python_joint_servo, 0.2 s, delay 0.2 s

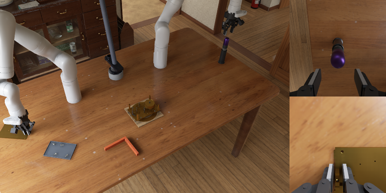R joints -75 35 -10 124 16 22 15, 194 -656 29, 0 0 -100, -60 -80 0, 14. L joints -63 22 -1 89 1 70 62, 269 730 256, 0 0 -100, 0 -100 0, 55. Camera 1343 -610 1194, -61 39 -69, 53 85 0
right.servo_j([-1.305, 0.617, -0.169, 2.166, 0.277, 0.377, 0.262])
right.gripper.move(0.014)
left.servo_j([-1.104, 0.386, -0.019, 1.545, 0.010, 1.215, 1.082])
left.gripper.move(0.055)

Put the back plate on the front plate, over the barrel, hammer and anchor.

right.servo_j([-1.303, 0.617, -0.168, 2.170, 0.278, 0.372, 0.261])
right.gripper.move(0.000)
